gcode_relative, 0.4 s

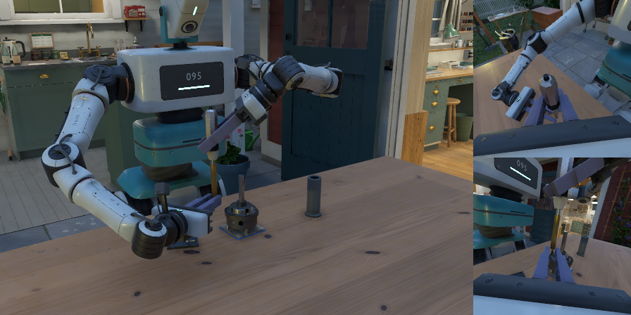R 410 -96 109, -53 85 -7, 85 53 0, 14. L 395 -104 248, -38 -66 -65, -86 51 0, 30. Base. Camera 1305 -593 540, -81 51 -30, 54 84 -1

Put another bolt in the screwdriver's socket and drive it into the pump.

T1 G91 G1 X2.0 Y-3.3 Z0.1 A-0.1 B-0.1 C0.0 S54.4
T2 G91 G1 X-2.0 Y1.2 Z1.7 A0.0 B0.0 C0.0 S0.5
